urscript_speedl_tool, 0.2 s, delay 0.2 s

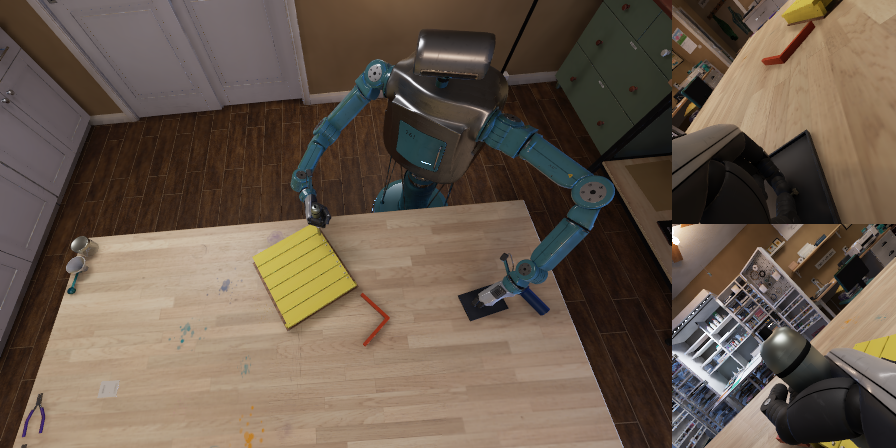R -66 958 494, 89 5 -45, -45 5 -89, 0, tips 35 64 103, 20 38 68, 5 37 67. L 453 1157 258, -4 100 -3, 85 5 52, 0, tips 18 -40 106, 19 -53 108, 7 -44 65. Base. Camera 1157, -5 89 45, 100 6 0

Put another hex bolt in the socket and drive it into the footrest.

speedl(in_tool([0.000, 0.000, 0.000, 0.00, 0.00, 0.00]), a=5) # right
rq_move(255) # right
set_thumb([0.000, 0.000, 0.000]) # right
set_index([0.000, 0.000, 0.000]) # right
set_middle([0.000, 0.000, 0.000]) # right
speedl(in_tool([0.000, 0.000, 0.000, 0.00, 0.00, 0.00]), a=5) # left
rq_move(255) # left
set_thumb([0.000, 0.000, 0.000]) # left
set_index([0.000, 0.000, 0.000]) # left
set_middle([0.000, 0.000, 0.000]) # left
set_base([0.000, 0.000, 0.00])
